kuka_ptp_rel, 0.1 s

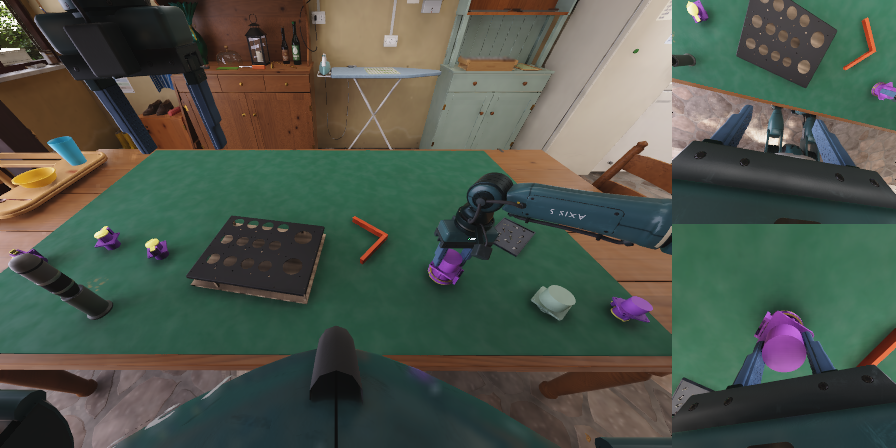R joints 86 57 -101 101 -94 75 -136, 453 -285 69, -1 2 -100, -1 100 2, 50. L joints 119 46 -82 100 -61 111 -116, 393 199 405, 0 -5 -100, 4 -100 5, 84. Torso joints 355. Base. Head 0 44. Camera 111 0 527, 72 0 -70, 0 -100 0

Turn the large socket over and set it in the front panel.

R: PTP_REL {A1 0.09, A2 0.27, A3 0.51, A4 -0.05, A5 1.30, A6 0.14, A7 0.91}
R: GRIP(40.3)
L: PTP_REL {A1 -1.20, A2 0.63, A3 0.25, A4 0.93, A5 0.54, A6 -2.54, A7 2.19}
L: GRIP(84.0)
